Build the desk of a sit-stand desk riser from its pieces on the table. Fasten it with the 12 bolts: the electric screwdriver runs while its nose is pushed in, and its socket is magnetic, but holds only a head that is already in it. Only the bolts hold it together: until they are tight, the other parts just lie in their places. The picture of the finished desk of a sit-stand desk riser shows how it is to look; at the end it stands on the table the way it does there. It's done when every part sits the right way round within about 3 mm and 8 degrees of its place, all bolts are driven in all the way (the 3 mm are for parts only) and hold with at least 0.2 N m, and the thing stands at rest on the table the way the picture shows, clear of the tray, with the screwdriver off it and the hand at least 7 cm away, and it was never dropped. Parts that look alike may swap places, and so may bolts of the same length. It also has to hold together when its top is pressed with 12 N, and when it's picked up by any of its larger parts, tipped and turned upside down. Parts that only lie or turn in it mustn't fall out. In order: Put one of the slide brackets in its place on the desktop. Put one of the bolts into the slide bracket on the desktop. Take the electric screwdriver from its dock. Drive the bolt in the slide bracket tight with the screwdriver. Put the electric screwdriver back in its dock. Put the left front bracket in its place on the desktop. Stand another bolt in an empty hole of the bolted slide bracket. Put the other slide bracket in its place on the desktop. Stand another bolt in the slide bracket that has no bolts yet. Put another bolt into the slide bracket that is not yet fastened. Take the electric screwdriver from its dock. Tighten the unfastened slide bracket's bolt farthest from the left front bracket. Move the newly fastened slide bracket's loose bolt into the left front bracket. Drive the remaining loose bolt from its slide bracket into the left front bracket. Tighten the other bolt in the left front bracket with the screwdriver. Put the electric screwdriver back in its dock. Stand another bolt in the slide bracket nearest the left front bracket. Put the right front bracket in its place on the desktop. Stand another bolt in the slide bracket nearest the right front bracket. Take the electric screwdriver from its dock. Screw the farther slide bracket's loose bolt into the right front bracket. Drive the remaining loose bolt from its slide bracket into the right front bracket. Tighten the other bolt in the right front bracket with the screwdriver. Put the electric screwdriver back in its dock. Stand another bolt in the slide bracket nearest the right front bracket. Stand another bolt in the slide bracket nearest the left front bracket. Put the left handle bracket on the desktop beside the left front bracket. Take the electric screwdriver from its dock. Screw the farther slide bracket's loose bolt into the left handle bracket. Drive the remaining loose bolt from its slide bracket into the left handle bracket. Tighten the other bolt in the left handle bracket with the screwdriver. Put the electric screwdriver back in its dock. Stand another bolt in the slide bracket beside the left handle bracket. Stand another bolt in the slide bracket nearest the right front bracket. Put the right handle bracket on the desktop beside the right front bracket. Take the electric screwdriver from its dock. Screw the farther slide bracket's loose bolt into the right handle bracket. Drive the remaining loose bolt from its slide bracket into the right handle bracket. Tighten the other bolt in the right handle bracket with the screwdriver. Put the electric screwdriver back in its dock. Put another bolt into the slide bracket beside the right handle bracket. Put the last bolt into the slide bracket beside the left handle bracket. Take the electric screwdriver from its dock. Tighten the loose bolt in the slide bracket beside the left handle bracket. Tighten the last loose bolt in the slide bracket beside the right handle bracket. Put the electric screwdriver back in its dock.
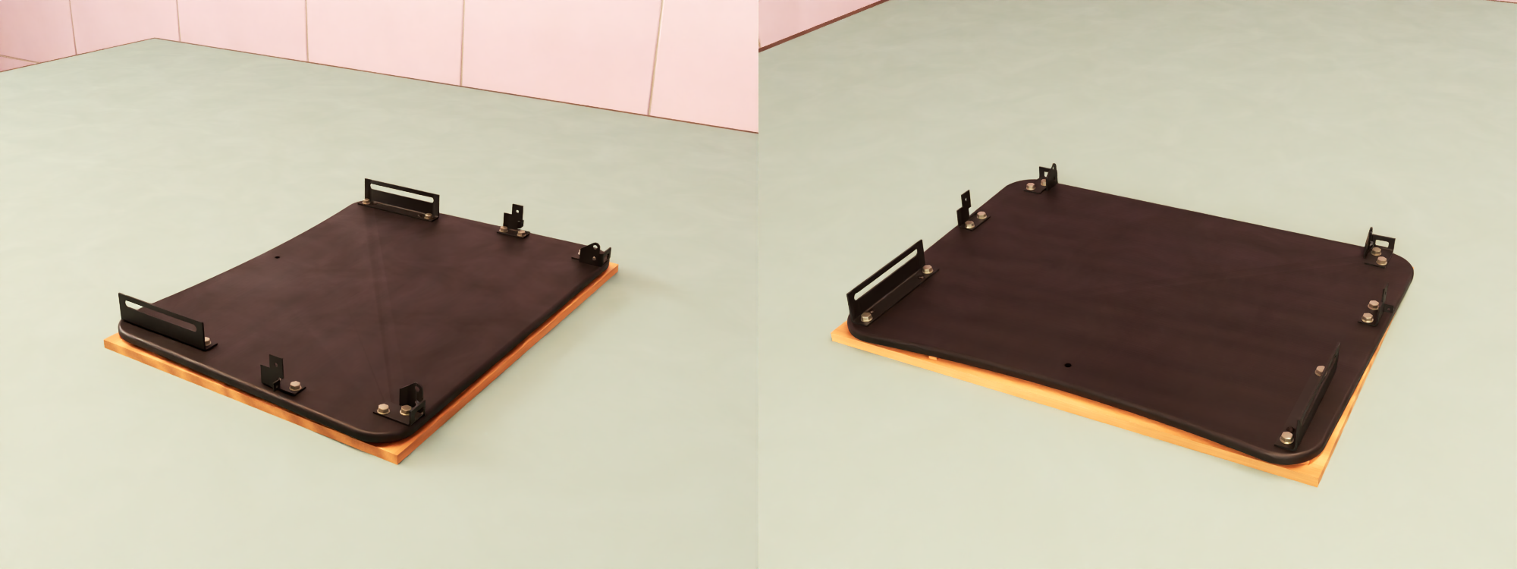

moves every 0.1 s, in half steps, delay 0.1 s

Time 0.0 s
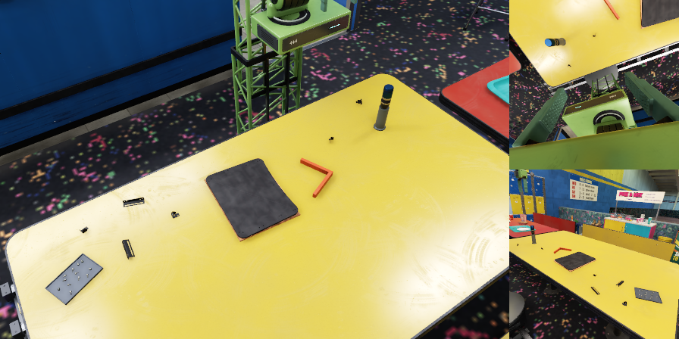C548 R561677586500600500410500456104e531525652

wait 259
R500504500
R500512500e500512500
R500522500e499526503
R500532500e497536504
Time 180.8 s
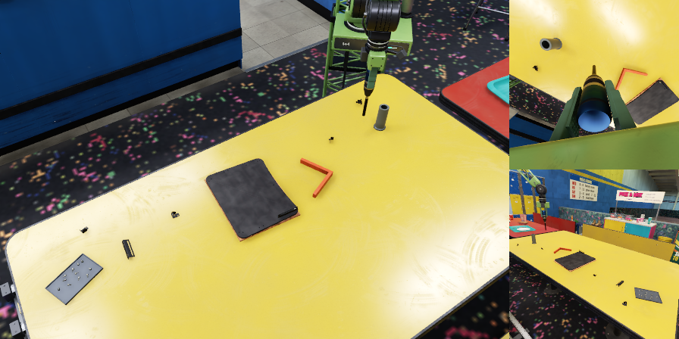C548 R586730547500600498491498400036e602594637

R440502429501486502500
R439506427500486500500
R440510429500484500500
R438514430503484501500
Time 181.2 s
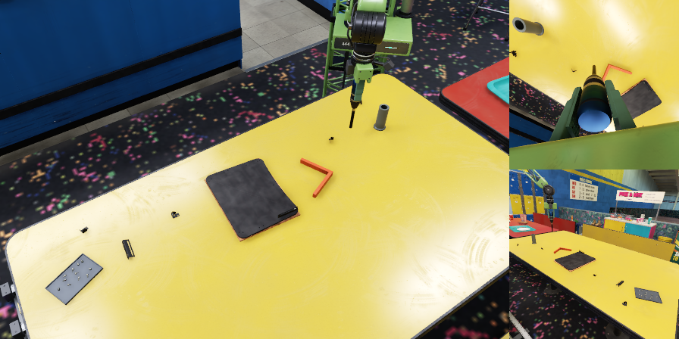C548 R573731531500600498501498400036e595603625

R438514430503484501500
R440518431500484500500
R441522433500484500500
R442528430500484500500
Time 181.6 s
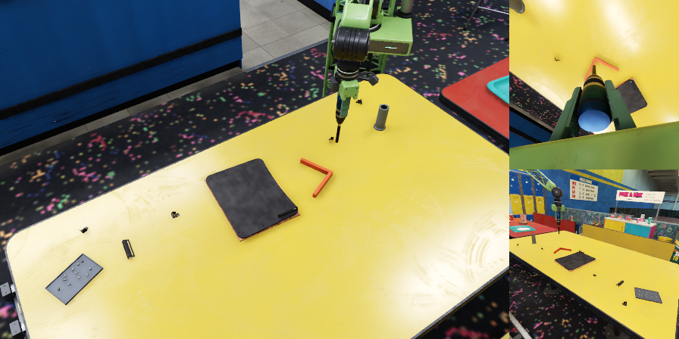C548 R559734516500600500514500401036e587614613

R443532427500484500500
R444534429500484500500
R445538431500484500500
R444542434500484500500
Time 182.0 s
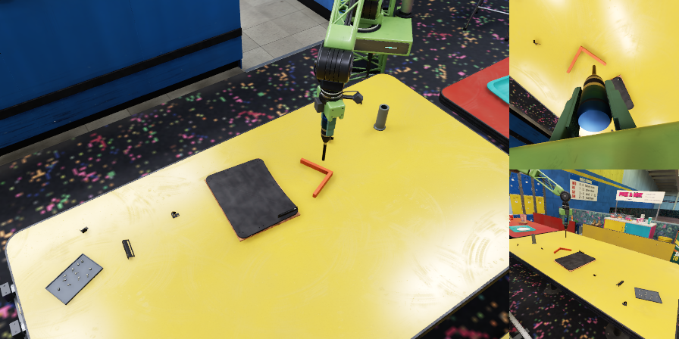C548 R547741501501600501526501403036e579628600

R444544434500484500500
R445548436500484500500
R446550439498484501500
R453546447498486501500
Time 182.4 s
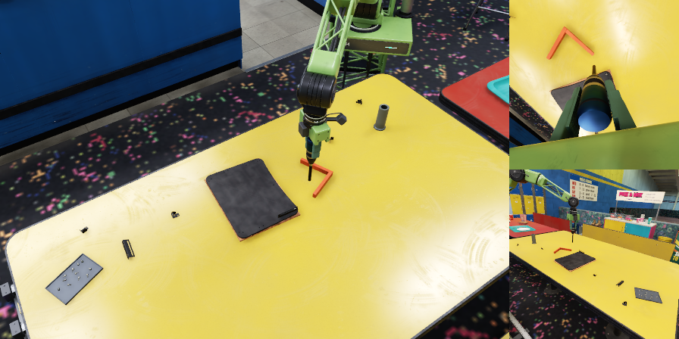C548 R534751486501600502537502407036e570647588

R461540455498490501500
R471534467498492501500
R482528482
R494514492
